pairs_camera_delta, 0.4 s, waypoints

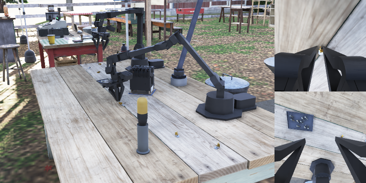R -240 -287 1894, -1 95 30, -69 -22 69, 66. L -96 38 1467, 16 97 19, 67 -25 70, 12. Camera 525, -2 -95 -31

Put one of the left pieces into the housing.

R: rotation rx=+0.1 ry=+0.1 rz=+0.0 | L: position x=+2 y=+9 z=+2 rotation rx=+0.1 ry=+0.4 rz=+0.1
